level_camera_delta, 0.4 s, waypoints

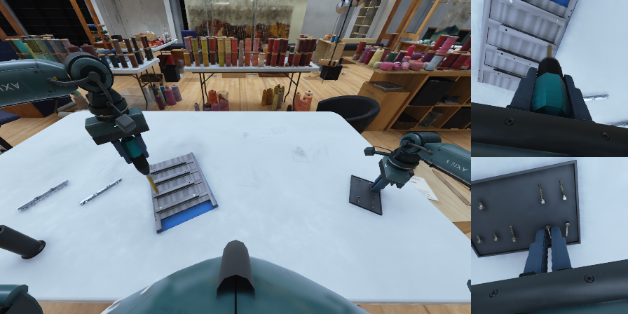R 524 478 359, 0 100 -1, 47 1 88, 7. L -274 288 326, 0 100 0, -83 0 -56, 33. Base. Head 0 42. Camera 494, 0 67 74, 100 0 0

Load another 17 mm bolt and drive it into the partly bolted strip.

R500501500500500500501 L500502500500500500467
